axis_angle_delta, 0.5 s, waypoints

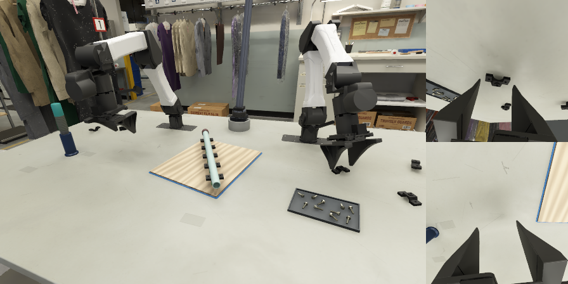R 399 -296 114, -7 0 -100, -1 100 0, 75. L 276 392 25, 34 24 -91, -57 82 0, 64. Camera 971 268 381, -84 -35 -41, -37 93 -4

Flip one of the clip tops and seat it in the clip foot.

right position: 0.0 0.0 0.0
left position: 0.1 0.1 0.0; rotation: -0.65 0.76 0.06 4.7
